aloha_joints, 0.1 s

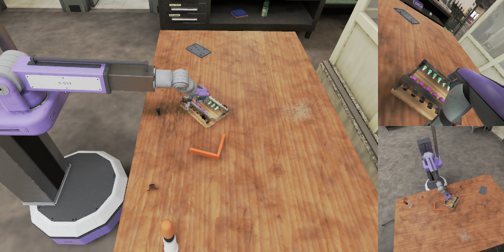R joints -4 85 146 25 -57 -46, 745 122 837, -1 -2 -100, 76 65 -2, 65, tips 15 -10 122, 15 103 119, 6 36 86, -9 32 78, -18 33 70. Torso joints 598. Base. Camera 723 -740 1655, -1 66 -75, 100 2 0
[-0.063, 1.480, 0.146, 0.434, -1.003, -0.796, 0.70, 0.015, -0.010, 0.122, 0.015, 0.103, 0.119, 0.006, 0.036, 0.086, -0.009, 0.032, 0.078, -0.018, 0.033, 0.070, 0.598, 0.000, 0.000, 0.000]

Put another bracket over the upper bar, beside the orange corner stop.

[-0.061, 1.507, 0.141, 0.437, -1.029, -0.807, 0.62, 0.015, -0.003, 0.123, 0.015, 0.097, 0.121, 0.006, 0.036, 0.086, -0.009, 0.031, 0.076, -0.017, 0.032, 0.070, 0.598, 0.000, 0.000, 0.000]
